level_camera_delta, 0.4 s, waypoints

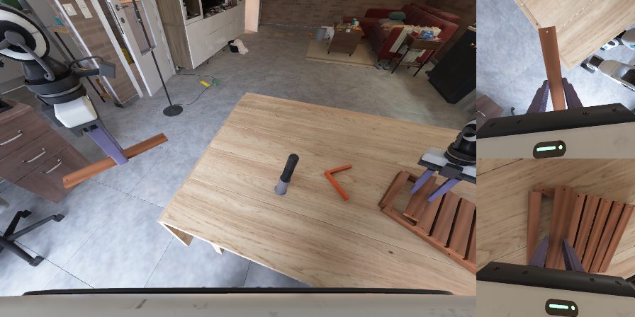R 656 512 267, 13 98 -15, 64 -20 -74, 35. L -316 316 278, 0 100 0, 64 0 -76, 35. Base. Head 0 50. Camera 574, 0 77 64, 100 0 0

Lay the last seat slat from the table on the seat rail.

R500502500500500500465 L500499500500500500490 B500500500
